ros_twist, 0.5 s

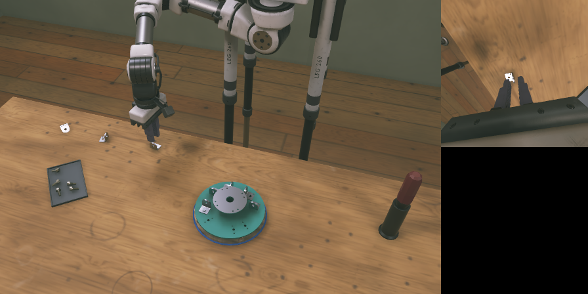R 571 -252 70, 0 0 -100, 98 -17 0, 16. Base. Camera 1332 214 869, -68 -23 -70, -31 95 -1

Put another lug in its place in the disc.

twist: {linear: {x: -0.006, y: -0.016, z: -0.032}, angular: {x: 0.01, y: 0.00, z: -0.01}}
gripper: {position: 0.016}
cmd_vel: {linear: {x: 0.000, y: 0.000}, angular: {z: 0.000}}
